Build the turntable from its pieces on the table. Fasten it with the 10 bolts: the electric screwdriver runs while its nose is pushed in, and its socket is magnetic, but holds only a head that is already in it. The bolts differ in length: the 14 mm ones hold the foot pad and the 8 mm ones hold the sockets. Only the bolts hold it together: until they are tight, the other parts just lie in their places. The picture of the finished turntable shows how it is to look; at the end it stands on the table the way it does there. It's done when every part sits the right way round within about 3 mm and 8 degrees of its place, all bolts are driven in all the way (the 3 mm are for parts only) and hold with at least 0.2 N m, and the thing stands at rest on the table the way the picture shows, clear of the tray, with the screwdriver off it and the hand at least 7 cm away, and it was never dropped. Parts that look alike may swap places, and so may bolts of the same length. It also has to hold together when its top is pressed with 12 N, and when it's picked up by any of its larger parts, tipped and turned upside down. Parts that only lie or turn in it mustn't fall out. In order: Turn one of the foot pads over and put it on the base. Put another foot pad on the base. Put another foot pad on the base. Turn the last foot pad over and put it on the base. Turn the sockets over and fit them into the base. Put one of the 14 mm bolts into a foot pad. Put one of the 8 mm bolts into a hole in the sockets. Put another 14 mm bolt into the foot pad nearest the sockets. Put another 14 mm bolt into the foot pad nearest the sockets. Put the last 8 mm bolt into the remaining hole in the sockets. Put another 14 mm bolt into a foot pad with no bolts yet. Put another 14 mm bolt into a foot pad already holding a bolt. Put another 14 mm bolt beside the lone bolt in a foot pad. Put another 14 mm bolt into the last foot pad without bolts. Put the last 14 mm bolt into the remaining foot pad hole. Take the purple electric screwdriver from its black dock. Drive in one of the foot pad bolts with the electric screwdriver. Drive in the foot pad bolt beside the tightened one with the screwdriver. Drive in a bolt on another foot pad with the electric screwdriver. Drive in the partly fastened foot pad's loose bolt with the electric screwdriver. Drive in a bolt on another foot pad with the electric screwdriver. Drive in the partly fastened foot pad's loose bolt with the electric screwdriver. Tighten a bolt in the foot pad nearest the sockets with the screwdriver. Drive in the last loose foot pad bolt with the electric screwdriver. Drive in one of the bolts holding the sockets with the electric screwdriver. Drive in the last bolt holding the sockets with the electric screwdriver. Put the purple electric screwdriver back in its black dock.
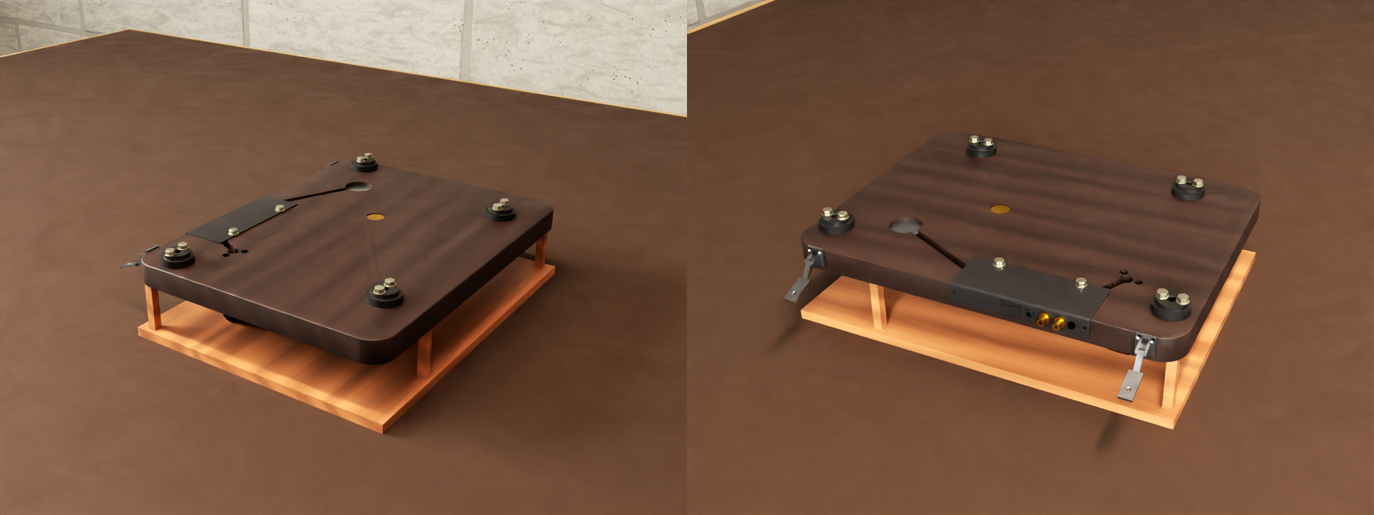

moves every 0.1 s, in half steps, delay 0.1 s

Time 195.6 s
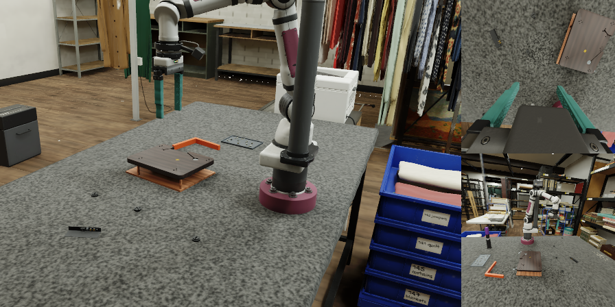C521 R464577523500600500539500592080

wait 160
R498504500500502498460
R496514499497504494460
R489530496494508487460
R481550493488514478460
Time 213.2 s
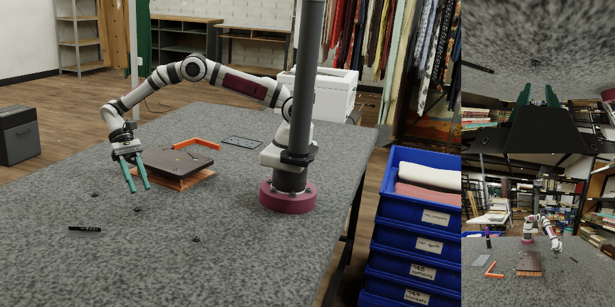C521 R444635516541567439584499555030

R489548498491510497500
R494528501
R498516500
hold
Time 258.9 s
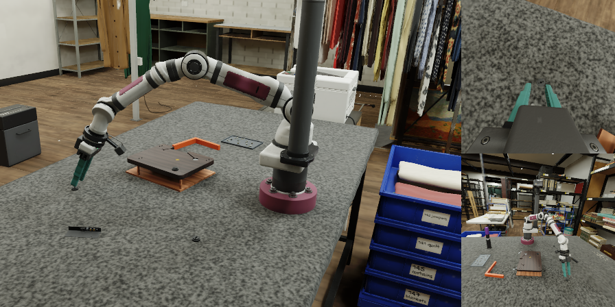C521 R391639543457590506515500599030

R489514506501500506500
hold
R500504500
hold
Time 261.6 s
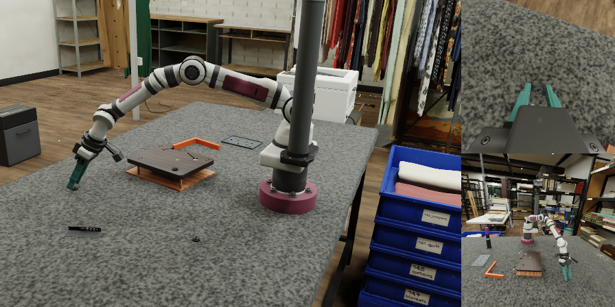C521 R388642545453588507515500599030

R500510500
R500510500500500498500
R500508500
hold
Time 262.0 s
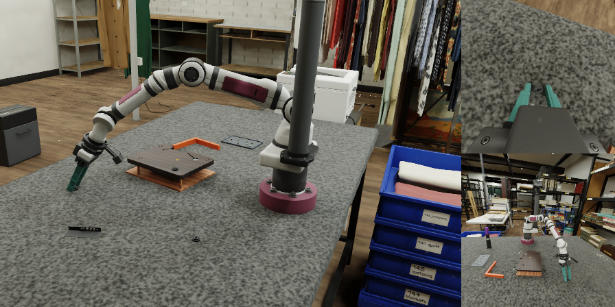C521 R387644545454588507515500599030

R500502502500500500470
hold
hold
R500500500
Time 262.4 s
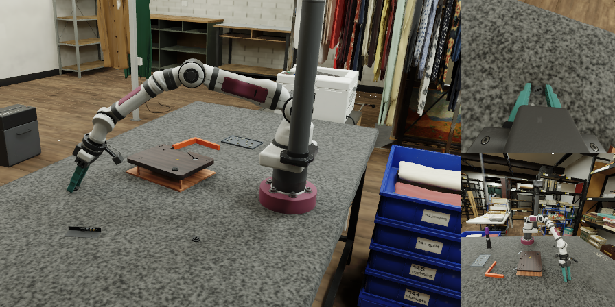C521 R388645545454588507515500599029

hold
hold
hold
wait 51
R500496500
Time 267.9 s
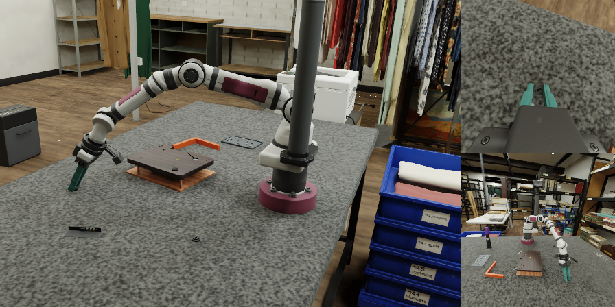C521 R388645545454588507515500599020

R500490500
R501476496498500500500
R502462489496502499500
R508446476489506498500
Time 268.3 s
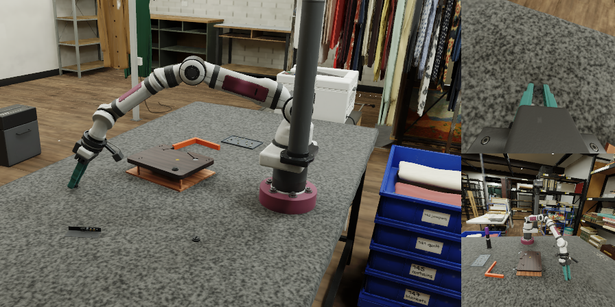C521 R388640544454588506515501599020

R516432461483512495500
R522422446474516492500
R526420437468518491500
R528420433464518490500
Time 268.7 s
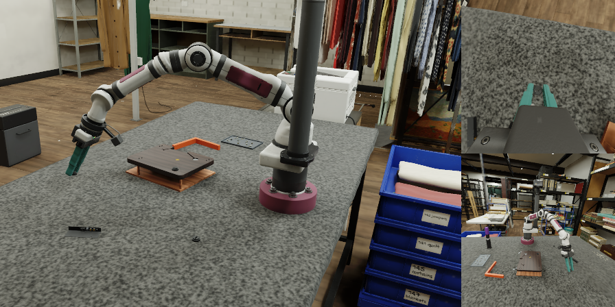C521 R392625534457590496526516595020

R529420430462518490500
R531420430460518488500
R534422432460516488500
R532420432457514487500
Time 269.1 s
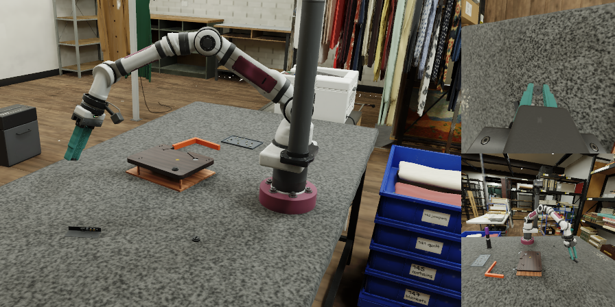C521 R397610522461590480538536585020

R531418430457512487500
R531420430457510487500
R531420430455508487500
R530420432455508485500
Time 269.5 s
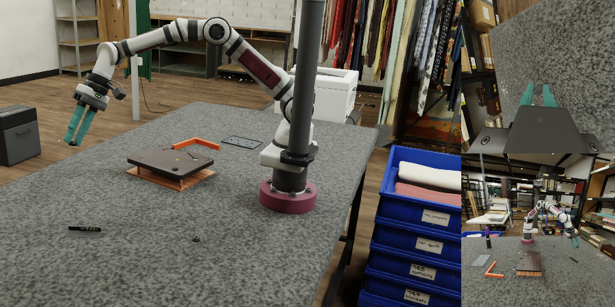C521 R405591506466583455550556566020

R532418432455506483500
R534418432455504483500
R536418433455500483500
R538416433455498483500
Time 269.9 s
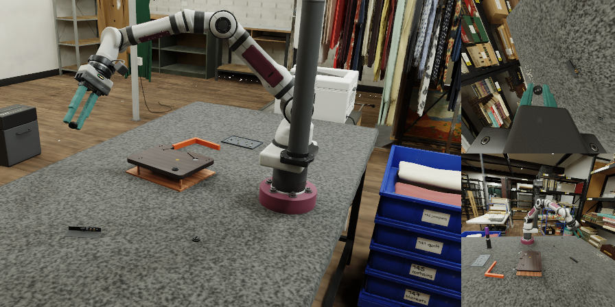C521 R411577493472571435559566547020

R538414435452498481500
R538416435452496481500
R536418435452492481500
R538416435452490481500
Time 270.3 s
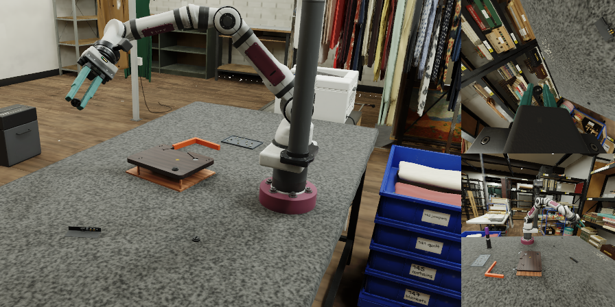C521 R419557478483546413568570524020

R538416437454488479500
R539418439454486479500
R537418439452484479500
R536418435452482479500
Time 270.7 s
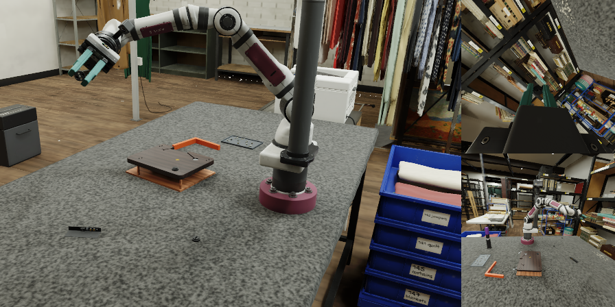C521 R427540465496518402576564509020

R536420437454480481500
R533428444459480484500
R529438457464482488500
R520456471474486492500
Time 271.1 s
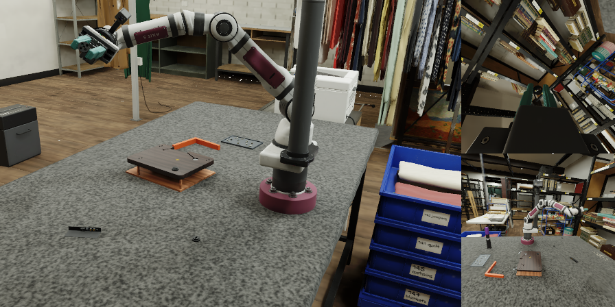C521 R434525453510489401582557502020

R511474482485492494500
R505488491491496497500
hold
hold
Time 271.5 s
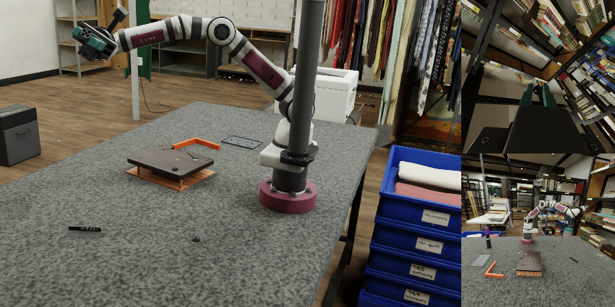C521 R436522451513482403584555501020

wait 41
R500502500
R499508506502504502500
R499516516507508503500
R494528535512514510500
